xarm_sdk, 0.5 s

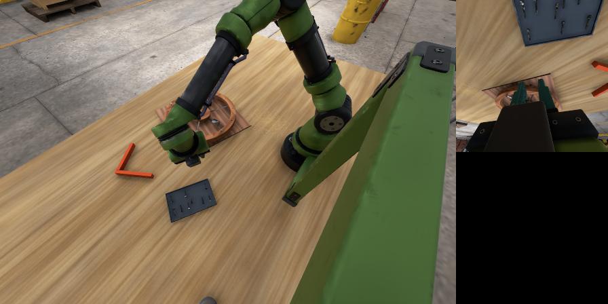R 268 291 104, 22 -28 -93, 53 84 -12, 27. Camera 23 444 534, 34 -44 -83, -79 -61 0
arm.set_servo_cartesian([267.8, 290.8, 103.5, -172.4, 19.5, 150.4])
arm.set_gripper_position(243)

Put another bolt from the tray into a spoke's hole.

arm.set_servo_cartesian([247.8, 356.0, 89.4, -176.7, 39.6, 143.6])
arm.set_gripper_position(216)
